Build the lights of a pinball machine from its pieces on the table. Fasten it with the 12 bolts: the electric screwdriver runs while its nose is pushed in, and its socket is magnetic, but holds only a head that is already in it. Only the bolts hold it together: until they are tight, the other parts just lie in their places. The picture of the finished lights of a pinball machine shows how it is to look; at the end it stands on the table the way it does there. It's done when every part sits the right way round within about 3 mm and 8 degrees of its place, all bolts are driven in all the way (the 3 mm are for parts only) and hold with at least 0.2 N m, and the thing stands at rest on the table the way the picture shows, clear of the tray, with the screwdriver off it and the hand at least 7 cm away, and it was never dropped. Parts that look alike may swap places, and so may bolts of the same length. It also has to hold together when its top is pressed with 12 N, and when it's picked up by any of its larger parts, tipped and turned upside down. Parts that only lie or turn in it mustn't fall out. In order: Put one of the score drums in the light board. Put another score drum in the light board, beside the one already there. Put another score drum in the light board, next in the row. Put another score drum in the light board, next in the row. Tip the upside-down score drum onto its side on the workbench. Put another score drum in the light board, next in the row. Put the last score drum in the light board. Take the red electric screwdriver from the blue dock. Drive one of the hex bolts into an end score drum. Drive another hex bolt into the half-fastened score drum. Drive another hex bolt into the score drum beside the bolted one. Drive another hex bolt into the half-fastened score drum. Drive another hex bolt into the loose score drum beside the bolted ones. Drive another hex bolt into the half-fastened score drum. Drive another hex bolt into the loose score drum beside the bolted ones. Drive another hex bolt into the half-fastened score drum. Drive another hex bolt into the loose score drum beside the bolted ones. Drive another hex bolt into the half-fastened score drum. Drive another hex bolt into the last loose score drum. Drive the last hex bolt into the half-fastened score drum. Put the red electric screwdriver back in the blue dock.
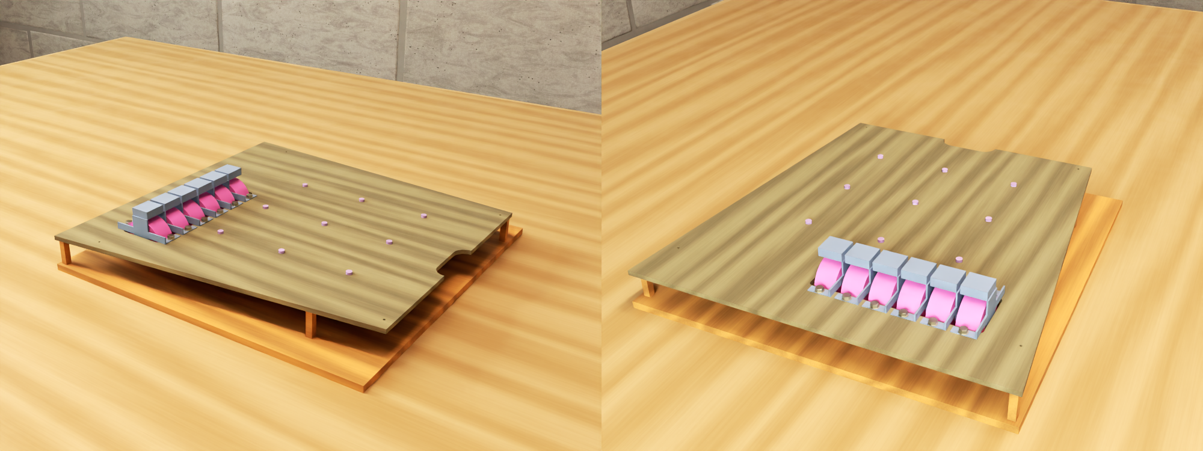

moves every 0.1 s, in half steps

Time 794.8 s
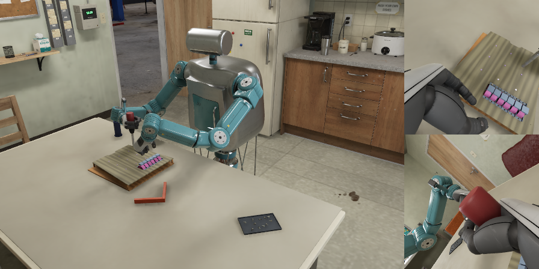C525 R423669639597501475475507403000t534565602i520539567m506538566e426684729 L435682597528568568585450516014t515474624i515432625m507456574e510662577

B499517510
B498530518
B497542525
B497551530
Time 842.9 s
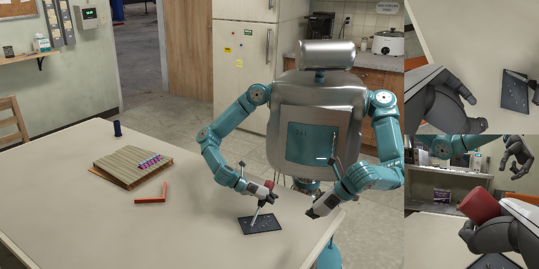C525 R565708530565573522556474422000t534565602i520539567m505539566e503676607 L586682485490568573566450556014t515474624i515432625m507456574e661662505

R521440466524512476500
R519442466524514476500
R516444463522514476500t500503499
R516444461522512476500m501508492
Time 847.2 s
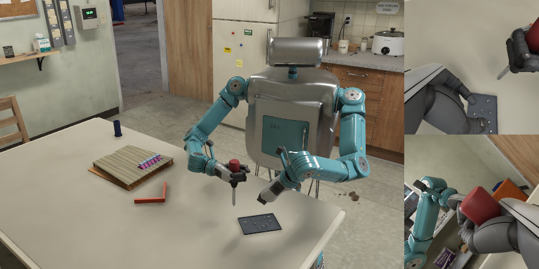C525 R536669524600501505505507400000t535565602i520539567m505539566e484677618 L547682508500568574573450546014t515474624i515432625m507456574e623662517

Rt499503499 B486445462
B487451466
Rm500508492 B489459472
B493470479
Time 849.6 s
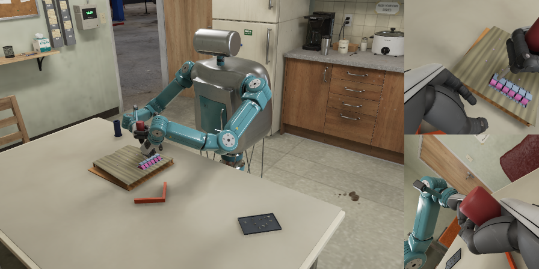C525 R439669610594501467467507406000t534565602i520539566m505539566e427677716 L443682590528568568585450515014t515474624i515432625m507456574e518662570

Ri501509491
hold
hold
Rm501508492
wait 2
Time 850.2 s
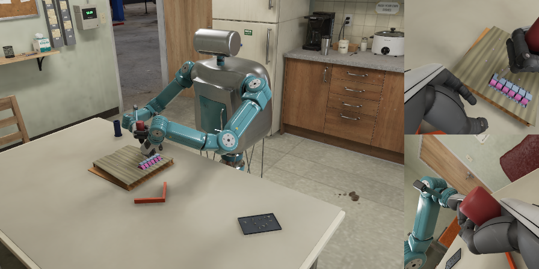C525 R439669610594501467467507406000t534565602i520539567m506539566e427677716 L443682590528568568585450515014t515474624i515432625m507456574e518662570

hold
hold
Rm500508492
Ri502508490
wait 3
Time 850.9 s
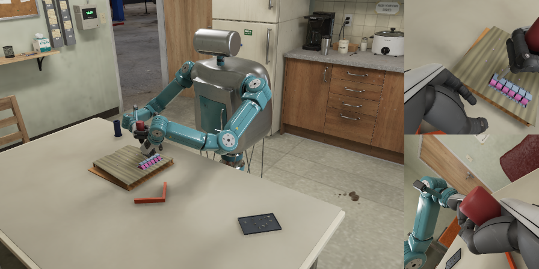C525 R439669610594501467467507406000t534565602i520539567m506538566e427677716 L443682590528568568585450515014t515474624i515432625m507456574e518662570

Rt499502499
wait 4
Ri501508490m499508492
hold
hold
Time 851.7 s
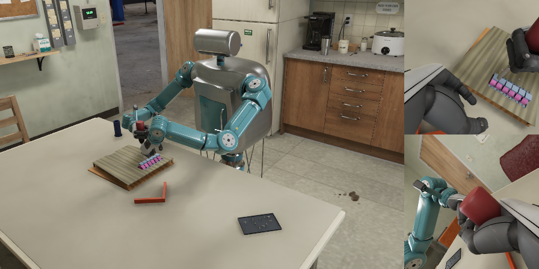C525 R439669610594501467467507406000t535565602i520539566m505538565e427677716 L443682590528568568585450515014t515474624i515432625m507456574e518662570

hold
Rt500502499
hold
Rm501508492
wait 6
Rt499503498m500508493
hold
hold
Ri501509491
hold
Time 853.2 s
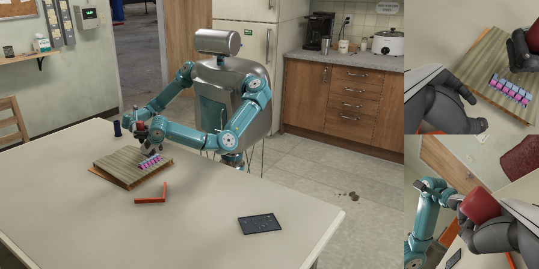C525 R439669610594501467467507406000t535565602i520539567m506539566e427677716 L443682590528568568585450515014t515474624i515432625m507456574e518662570

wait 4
Rm500508492
hold
hold
hold
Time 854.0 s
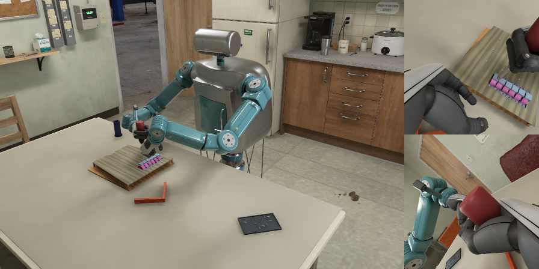C525 R439669610594501467467507406000t535565602i520539567m505539566e427677716 L443682590528568568585450515014t515474624i515432625m507456574e518662570

Ri501508490
hold
hold
hold
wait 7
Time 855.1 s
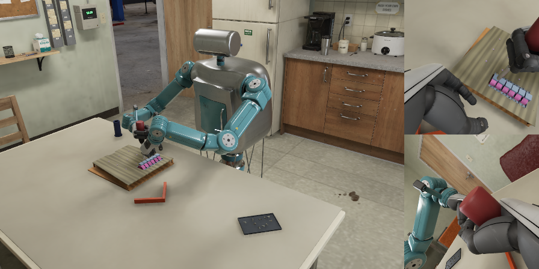C525 R439669610594501467467507406000t535565602i520539567m505539566e427677716 L443682590528568568585450515014t515474624i515432625m507456574e518662570

hold
hold
hold
hold
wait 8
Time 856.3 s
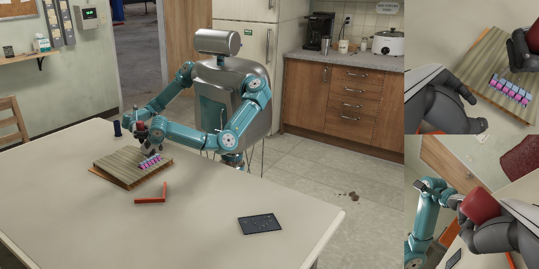C525 R439669610594501467467507406000t535565602i520539567m505539566e427677716 L443682590528568568585450515014t515474624i515432625m507456574e518662570

hold
hold
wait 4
R502508500
R504526497
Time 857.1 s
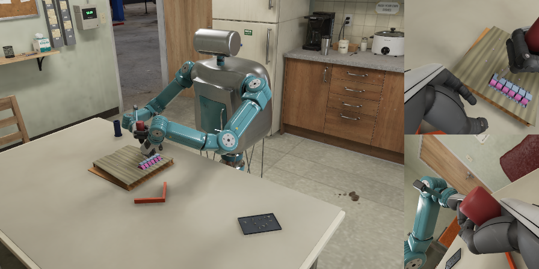C525 R439669610594502467467507406000t535565602i520539567m505539566e427678716 L443682590528568568585450515014t515474624i515432625m507456574e518662570

R503540495
R503544493502500500500
R501540496t499503498
R502526498
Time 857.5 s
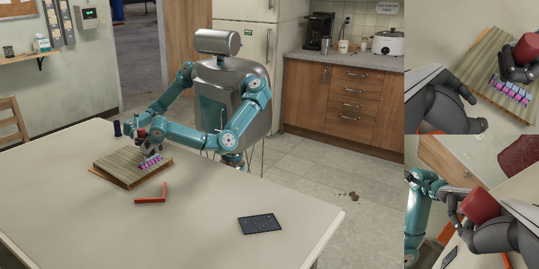C525 R440678609594501467467508406000t535565602i520539567m505539566e430681714 L443682590528568568585450515014t515474624i515432625m507456574e518662570

R500514500
R500510500
R500506500
R500502500i502508490
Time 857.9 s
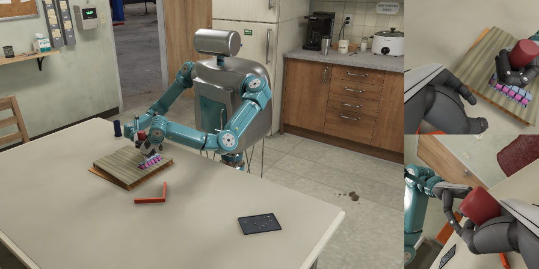C525 R440681608594501467467508406000t535565602i520539567m505539566e431682714 L443682590528568568585450515014t515474624i515432625m507456574e518662570

hold
hold
hold
hold
hold
Ri501508490
hold
hold
hold
hold
hold
hold
hold
Rm499508492
hold
hold
hold
Rm500508492
hold
Rm501508492
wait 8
Ri501509491
hold
hold
hold
hold
hold
hold
Ri501508490
hold
hold
hold
hold
hold
hold
hold
Rt499502499
hold
hold
hold
hold
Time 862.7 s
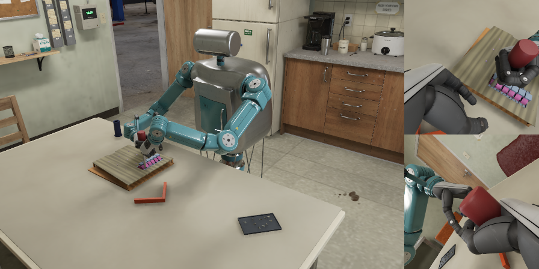C525 R440681608594501467467508406000t534565602i520539567m506538565e431682714 L443682590528568568585450515014t515474624i515432625m507456574e518662570

hold
R500502500
R500504500
R500504500
hold
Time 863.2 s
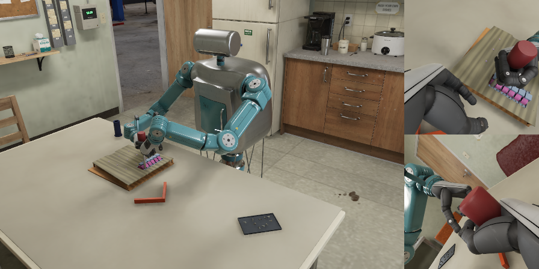C525 R440682608594501467467508406000t534565602i520539567m506538565e431682714 L443682590528568568585450515014t515474624i515432625m507456574e518662570

R500500500
R500500500
R500502502t499503498
hold
R500502500m499508492
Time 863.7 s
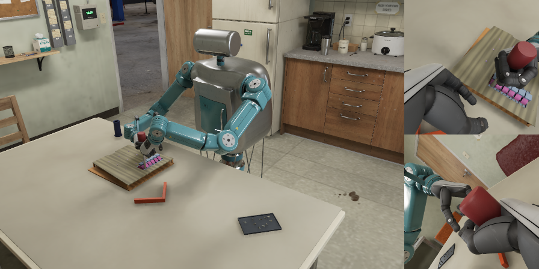C525 R440682609594501467467508406000t534565602i520539567m506538565e432682714 L443682590528568568585450515014t515474624i515432625m507456574e518662570

hold
hold
hold
hold
Rm501508492
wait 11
Ri502508490
Rt500502498
Rm500508493
hold
hold
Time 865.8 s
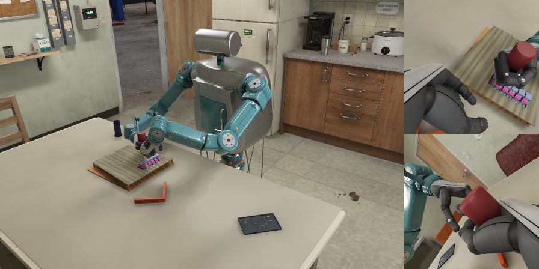C525 R440683609594501467467508406000t535565601i520539567m505539566e432682713 L443682590528568568585450515014t515474624i515432625m507456574e518662570

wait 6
Ri501509491
hold
hold
Rm500508492
Rt499502499
hold
hold
hold
hold
hold
Ri501508490
hold
hold
Rt499502500
R500500500
R500502500
R500502498498498502500
R502502498t499503498
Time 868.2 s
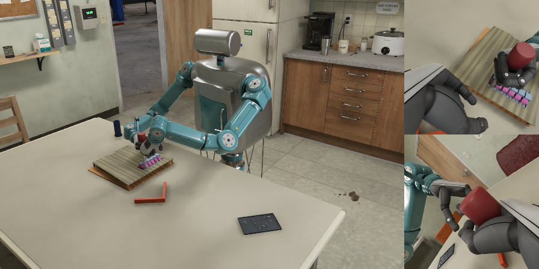C525 R440683608594501467467507406000t534565603i520539567m505539566e432682713 L443682590528568568585450515014t515474624i515432625m507456574e518662570

R500502500500500502500
R500502500
Rt499503497
hold
hold
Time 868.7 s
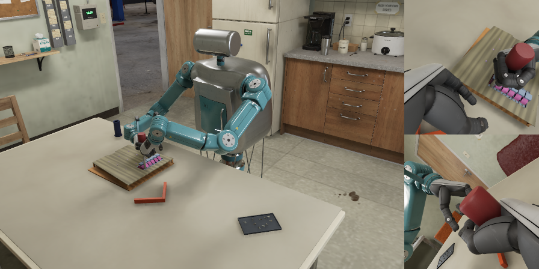C525 R440683608594502467467507406000t534566601i520539566m505538566e432682713 L443682590528568568585450515014t515474624i515432625m507456574e518662570

hold
hold
hold
Rt500503499
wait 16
Rt499503497
hold
hold
Rt499502498
R502502500
Rt499502499
